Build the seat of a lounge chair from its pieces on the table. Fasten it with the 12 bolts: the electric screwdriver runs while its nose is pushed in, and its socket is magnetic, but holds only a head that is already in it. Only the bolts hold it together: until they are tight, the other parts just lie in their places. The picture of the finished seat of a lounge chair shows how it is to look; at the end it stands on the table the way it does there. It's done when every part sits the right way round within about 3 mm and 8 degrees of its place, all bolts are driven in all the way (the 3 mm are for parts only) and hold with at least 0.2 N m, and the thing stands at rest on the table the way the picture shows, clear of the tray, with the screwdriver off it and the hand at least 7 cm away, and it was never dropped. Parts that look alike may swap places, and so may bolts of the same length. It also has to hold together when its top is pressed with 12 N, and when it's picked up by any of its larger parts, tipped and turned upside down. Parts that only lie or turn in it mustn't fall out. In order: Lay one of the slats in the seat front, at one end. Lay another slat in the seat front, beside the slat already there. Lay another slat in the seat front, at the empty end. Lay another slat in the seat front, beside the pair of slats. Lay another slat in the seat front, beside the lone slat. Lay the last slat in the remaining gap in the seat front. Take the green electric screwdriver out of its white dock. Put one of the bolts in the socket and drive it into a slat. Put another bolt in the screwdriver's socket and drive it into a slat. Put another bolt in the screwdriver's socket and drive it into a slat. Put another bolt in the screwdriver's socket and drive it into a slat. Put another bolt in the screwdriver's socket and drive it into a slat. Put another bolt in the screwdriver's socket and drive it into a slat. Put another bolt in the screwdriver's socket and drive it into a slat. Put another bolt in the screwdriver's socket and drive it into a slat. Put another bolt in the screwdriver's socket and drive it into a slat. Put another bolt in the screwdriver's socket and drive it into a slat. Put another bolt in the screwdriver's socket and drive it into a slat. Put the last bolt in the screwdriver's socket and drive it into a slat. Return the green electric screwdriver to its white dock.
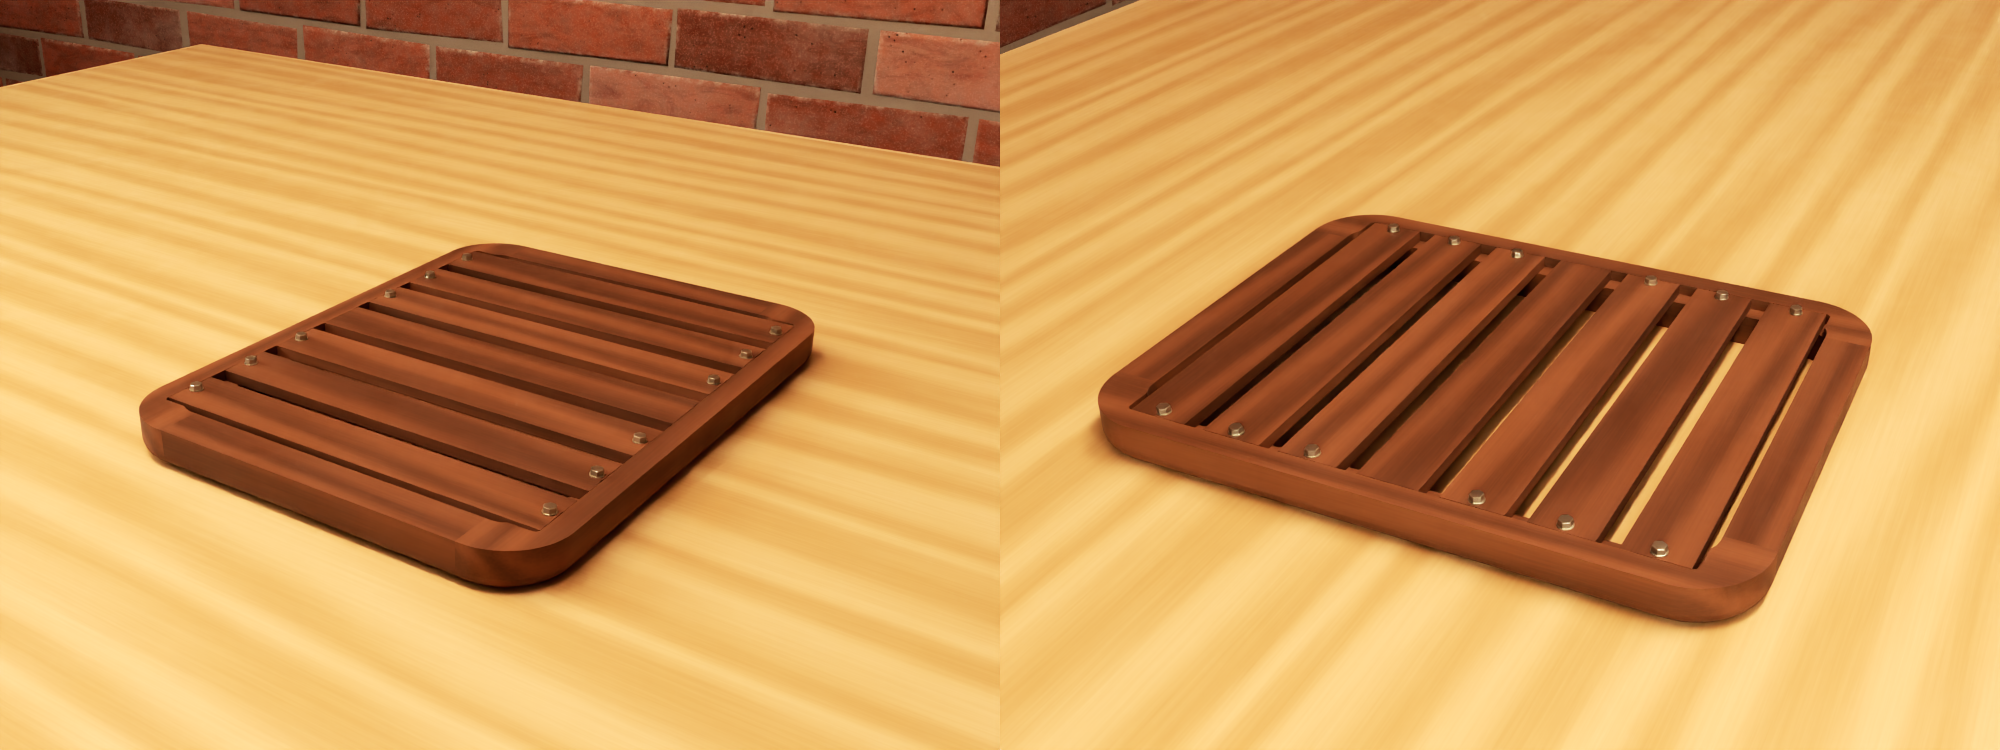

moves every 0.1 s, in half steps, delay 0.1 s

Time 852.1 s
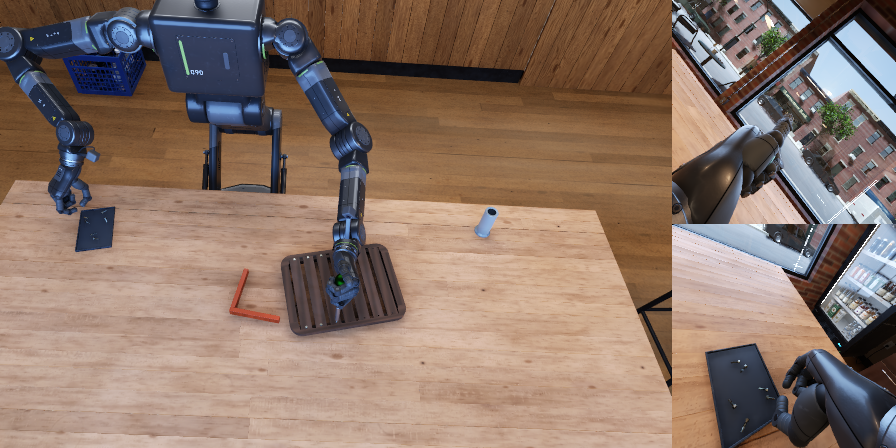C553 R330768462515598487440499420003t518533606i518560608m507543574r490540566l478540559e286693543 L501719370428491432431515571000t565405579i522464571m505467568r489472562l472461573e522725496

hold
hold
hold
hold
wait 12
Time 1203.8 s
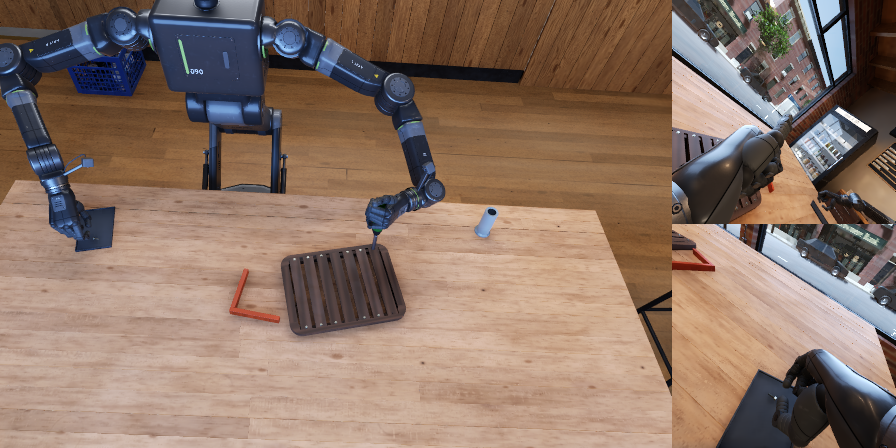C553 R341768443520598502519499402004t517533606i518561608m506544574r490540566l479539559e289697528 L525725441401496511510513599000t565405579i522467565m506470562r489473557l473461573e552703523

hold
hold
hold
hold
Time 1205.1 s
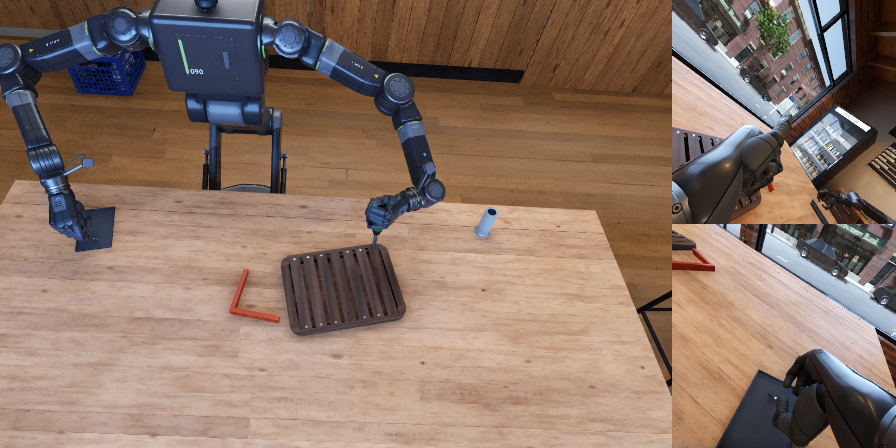C553 R341768443520598502519499402004t517533606i518561608m506544574r490540566l479539559e289697528 L525725441401496511511513599000t565405579i522467565m506470562r489473557l473461573e552703523

L503516501
hold
hold
hold
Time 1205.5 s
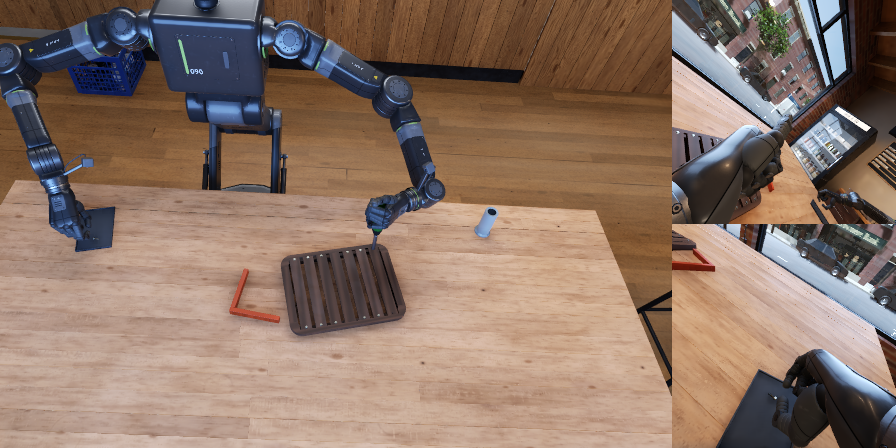C553 R341768443520598502519499402004t517533606i518561608m506544574r490540566l479539559e289697528 L525725442401497511511513599000t565405579i522467565m506470562r489473557l473461573e552706524

hold
hold
hold
hold
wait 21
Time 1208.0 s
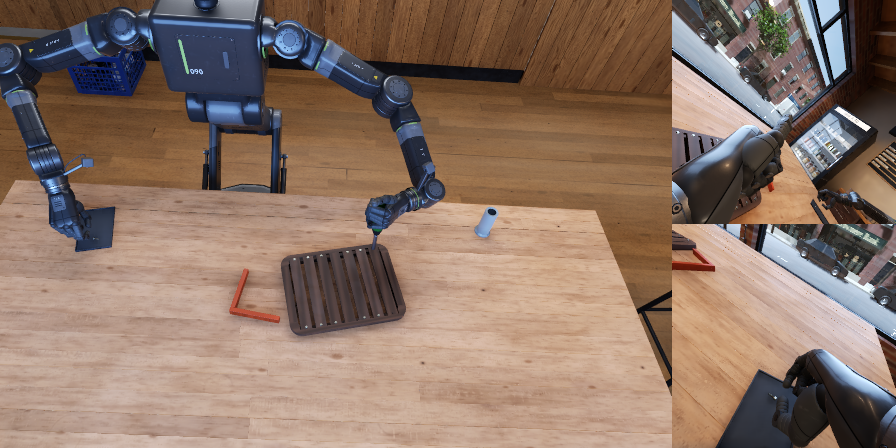C553 R341768443520598502519499402004t517533606i518561608m506544574r490540566l479539559e289697528 L525725442401497511511513599000t565405579i522467565m506470562r489473557l473461573e552706524

hold
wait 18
L502512499
L502506499
L503502505499500503500
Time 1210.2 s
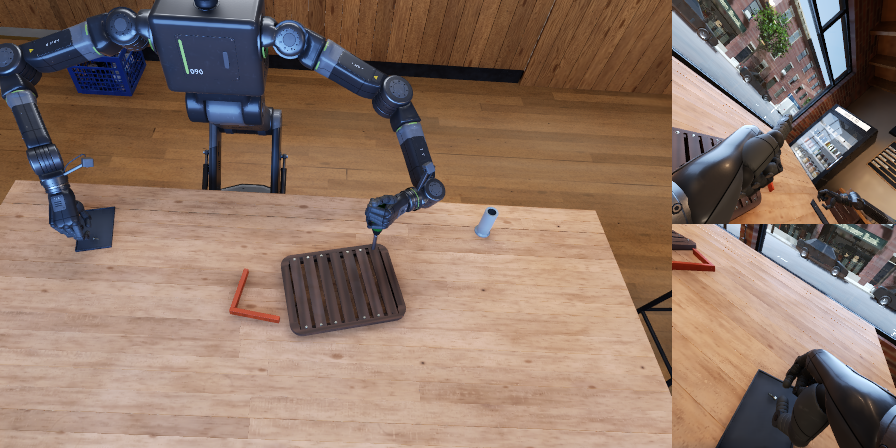C553 R341768443520598502519499402004t517533606i518561608m506544574r490540566l479539559e289697528 L525725441401497511511513599000t565405579i522467565m506470562r489473557l473461573e552706524

L504502517492500505500
L505504530482500505500
L506508546473500506500
L507510555467500505500
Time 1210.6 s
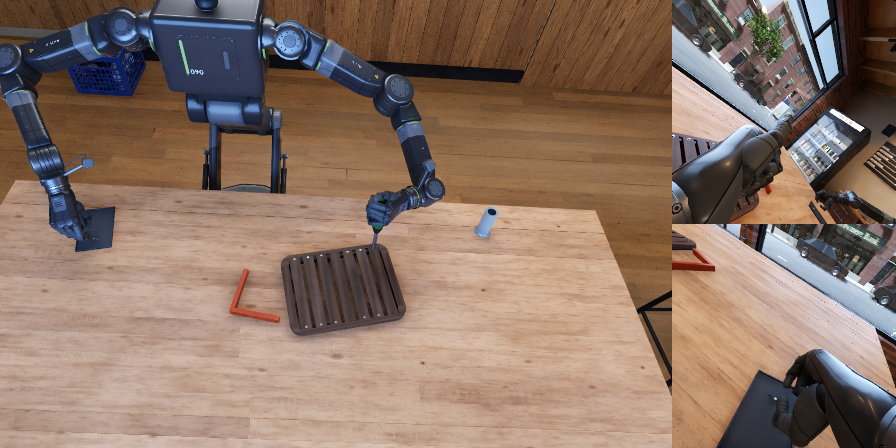C553 R341768443520598503519499402004t517533606i518561608m506544574r490540566l479539559e289697528 L526725447401496512510524597000t565405579i522467565m506470562r489473557l473461573e552706527

L508516557466502506500
L508518557466502506500
L507522555466500506500
L506518546472500504500
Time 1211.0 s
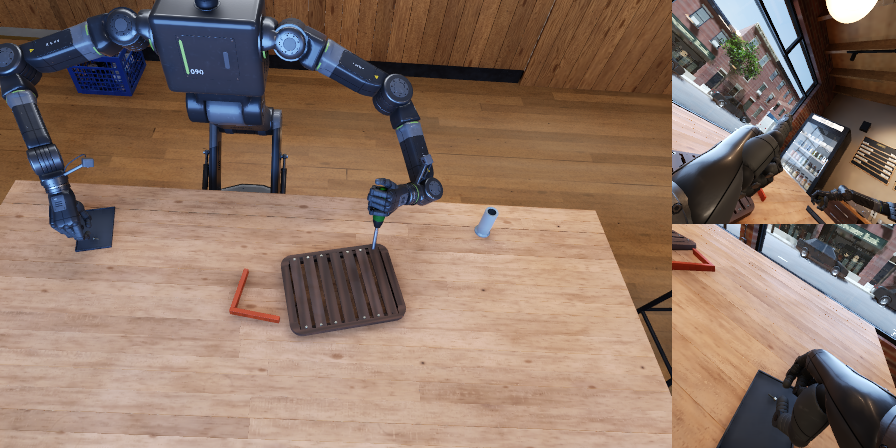C553 R341768443520598502519499402004t517533606i518561608m506544574r490540566l479539559e289697528 L527728458401495513509547588000t565405579i522467565m506470562r489473557l473461573e552709531

L502512525483502504500
L500502507494502502500
L499496498
L499486498
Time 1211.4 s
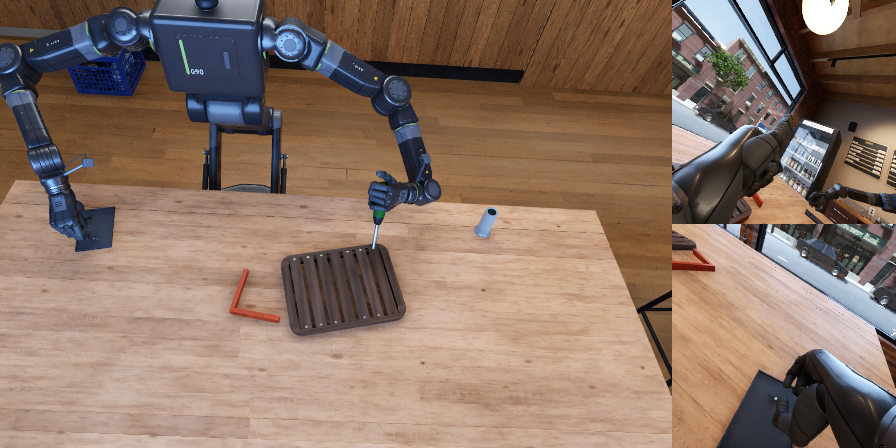C553 R341768443520598502519499402004t517533606i518561608m506544574r490540566l479539559e289697528 L528729461401495513509554584000t565405579i522467565m506470562r489473557l473461572e552711532

L499474498
L498462501
L498458501
L498458501
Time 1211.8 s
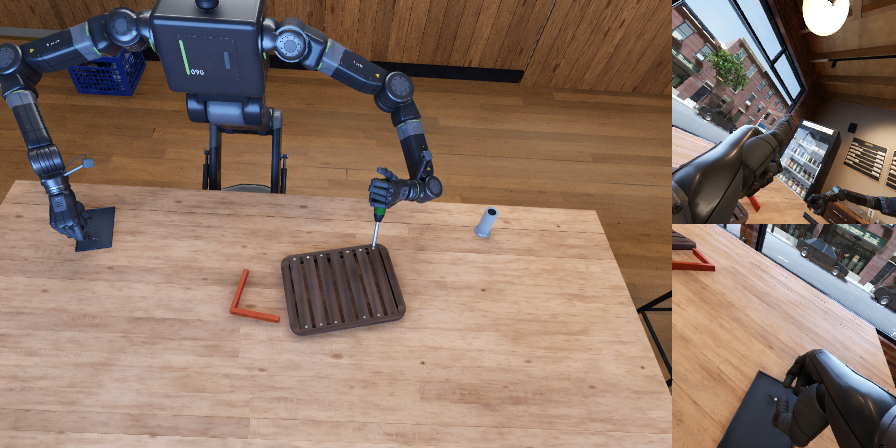C553 R342768443520598503519499402004t517533606i518561608m506544574r490540566l479539559e289697528 L528724461401495514509553584000t565405579i522467565m505470562r489473556l473461572e553708533

L499464498
L497476499
hold
L498494501
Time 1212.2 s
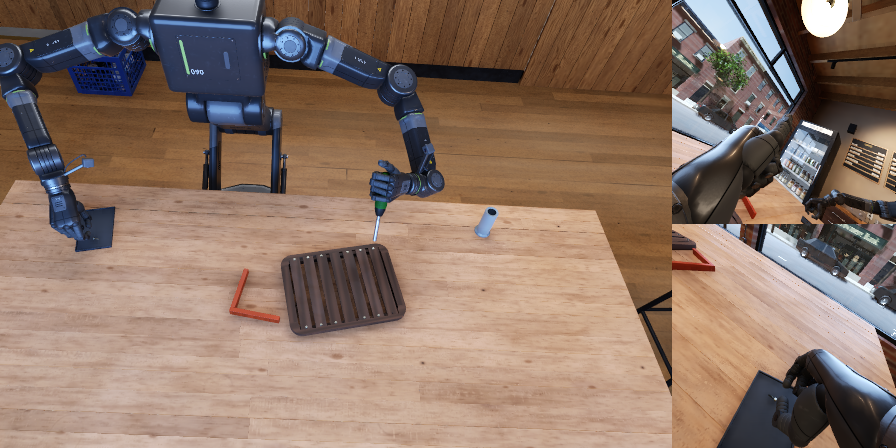C553 R342768443520598503519499402004t517533606i518561608m506544574r490540566l479539559e289697528 L527719461401494514509553584000t565405579i522467565m505470562r489473556l473461572e555703534

hold
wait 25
R504520499
R512546497
R512554500500502500500
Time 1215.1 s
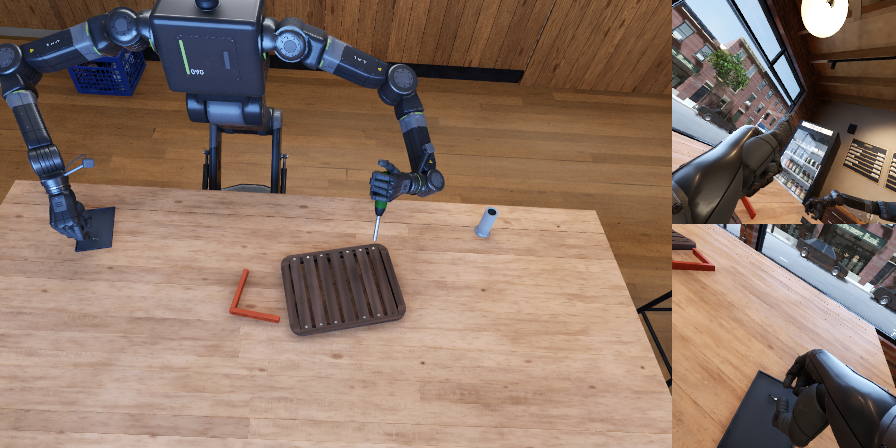C553 R342770443520598503519499402004t517533606i518561608m506544574r490540566l479539559e290700527 L528718461401494514509553584000t565405579i522467565m505470562r489473556l473461572e555703535

R504538499
R498520501
R497512502
R499506503
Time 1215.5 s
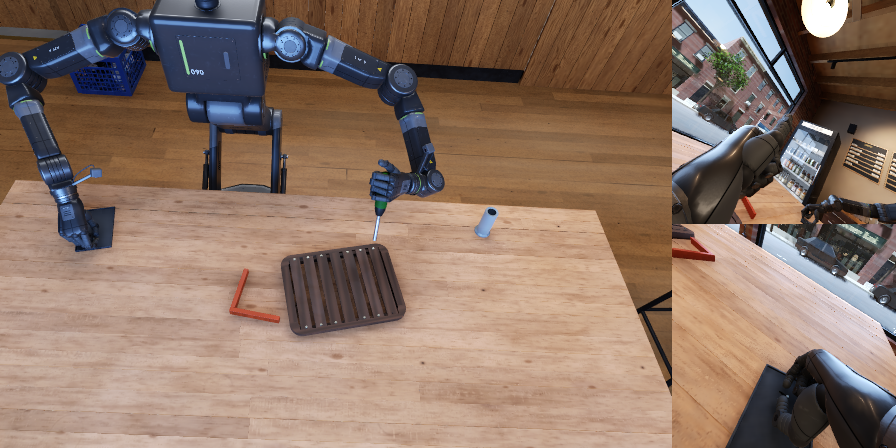C553 R343777443519598502518498402004t517533606i519561608m506544574r490540566l479539559e291702526 L528718461401494514509553584000t565405579i522467565m505470562r489473556l473461572e555703535

R499506503i499500500
hold
Rt500501500
R497506502
